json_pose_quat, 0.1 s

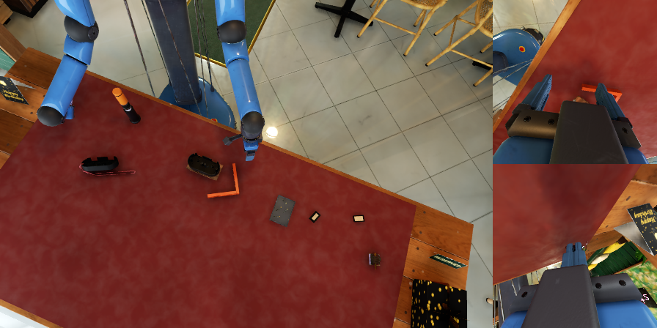R 233 -474 67, -59 -22 -77, -7 -94 33, 4. L 511 261 108, 0 0 -100, 100 1 0, 86. Base. Camera 904 125 1154, -29 11 -95, 14 99 7
{"right": {"position": [0.233, -0.474, 0.067], "rotation": [0.147, 0.938, -0.087, -0.303], "gripper": 0.004}, "left": {"position": [0.511, 0.261, 0.108], "rotation": [0.001, 0.705, 0.709, -0.001], "gripper": 0.086}, "base": [0.000, 0.000, 0.000]}

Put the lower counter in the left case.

{"right": {"position": [0.234, -0.473, 0.068], "rotation": [0.149, 0.938, -0.087, -0.302], "gripper": 0.000}}
